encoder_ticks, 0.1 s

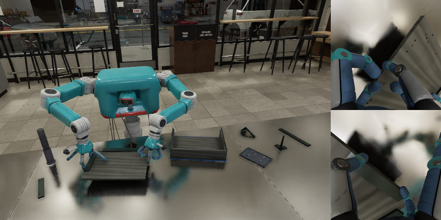R joints 93 51 -91 79 100 -78 -123, 554 -248 71, -1 -4 -100, -98 20 0, 82, tips 0 -48 123, 96 0 108, 0 48 123, -97 0 108. L joints 81 33 -68 72 -101 63 40, 618 62 66, 30 -32 -90, 91 -19 37, 7, tips 0 1 123, 19 0 91, 0 -19 91, -19 0 91. Torso joints 337. Base. Camera 1491 4 793, -88 16 -45, 19 98 -3
3105,2631,1011,2947,3188,1162,644,82,0,-48,123,96,0,108,0,48,123,-97,0,108,2971,2422,1272,2862,898,2769,2502,7,0,1,123,19,0,91,0,-19,91,-19,0,91,337,0,0,2048

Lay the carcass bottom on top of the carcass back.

3127,2632,1026,3013,3195,1166,723,84,0,-49,123,96,0,108,0,47,123,-97,0,108,2962,2468,1285,2952,910,2770,2524,9,0,3,124,19,0,91,0,-19,91,-19,0,91,337,0,0,2048
